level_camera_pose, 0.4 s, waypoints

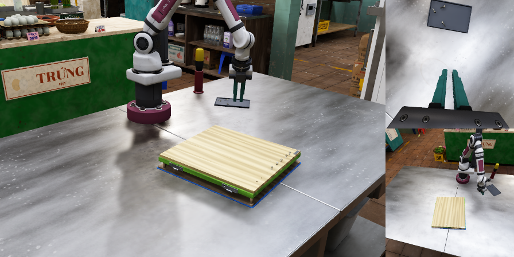R 182 469 1379, 3 95 31, 100 0 -9, 12. Camera 559, 1 40 92, 100 -2 0
R545617595503595531600500491012

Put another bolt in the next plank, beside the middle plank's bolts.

R542623623497599511595500531012
